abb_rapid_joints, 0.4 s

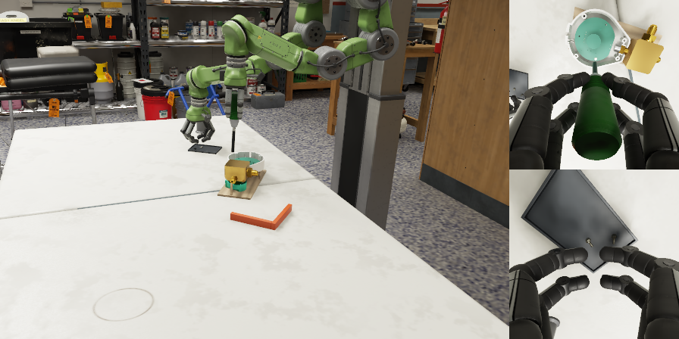R joints -2 -8 57 34 26 -99 21, 512 -201 784, 1 -8 -100, 98 21 0, 11, tips 18 -14 130, 18 14 131, -18 14 130, -18 -14 130. L joints -10 -20 77 58 61 -148 -40, 478 125 977, 2 -2 -100, 34 94 -1, 12, tips 19 15 145, 18 -12 146, -18 -4 144, -18 6 146. Torso joints 770. Base. Camera 950 1489 1355, -35 -86 -37, -93 36 3
T_ROB_R: MoveAbsJ [-2.1,-7.8,57.2,33.8,25.7,-98.8,20.6], vmax, fine, tool0;
T_ROB_R: g_MoveTo 11.4;
T_ROB_R: Set_thumb [18.2,-13.6,130.1];
T_ROB_R: Set_index [18.4,13.7,130.6];
T_ROB_R: Set_middle [-18.4,14.1,130.3];
T_ROB_R: Set_ring [-18.4,-13.8,130.4];
T_ROB_L: MoveAbsJ [-9.6,-20.1,76.8,57.7,61.4,-148.0,-39.7], vmax, fine, tool0;
T_ROB_L: g_MoveTo 11.7;
T_ROB_L: Set_thumb [18.7,15.2,145.3];
T_ROB_L: Set_index [18.4,-12.5,145.5];
T_ROB_L: Set_middle [-18.4,-4.4,144.2];
T_ROB_L: Set_ring [-18.4,5.9,145.7];
Set_torso [770.4];
Set_base [0.0,0.0,0.0];

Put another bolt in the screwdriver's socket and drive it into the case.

T_ROB_R: MoveAbsJ [-2.3,-7.6,56.6,33.8,25.1,-98.5,19.0], vmax, fine, tool0;
T_ROB_R: g_MoveTo 11.1;
T_ROB_R: Set_index [18.4,13.2,130.0];
T_ROB_R: Set_middle [-18.4,14.2,130.3];
T_ROB_R: Set_ring [-18.4,-13.9,130.3];
T_ROB_L: MoveAbsJ [-9.6,-20.2,77.0,57.7,61.5,-148.2,-39.6], vmax, fine, tool0;
T_ROB_L: g_MoveTo 0.0;
T_ROB_L: Set_thumb [16.7,0.0,139.0];
T_ROB_L: Set_index [25.4,14.5,131.5];
T_ROB_L: Set_middle [-18.4,17.6,131.2];
T_ROB_L: Set_ring [-18.4,-20.4,129.5];
Set_base [0.0,0.1,0.0];
